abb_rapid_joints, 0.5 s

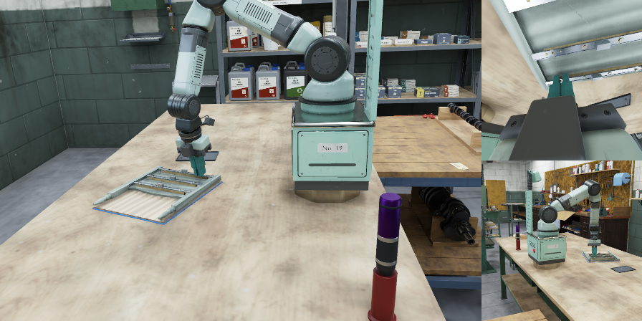R joints 12 55 21 117 -64 33 -6, 389 -37 806, -8 -22 -97, 94 -35 0, 5. Camera 81 1213 1284, 13 -93 -33, -99 -12 -5
MoveAbsJ [11.6,54.9,21.0,116.9,-64.4,33.0,-6.2], vmax, fine, tool0;
g_MoveTo 5.5;

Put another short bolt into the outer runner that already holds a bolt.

MoveAbsJ [11.5,55.3,20.7,116.7,-64.7,32.7,-6.0], vmax, fine, tool0;
g_MoveTo 6.3;
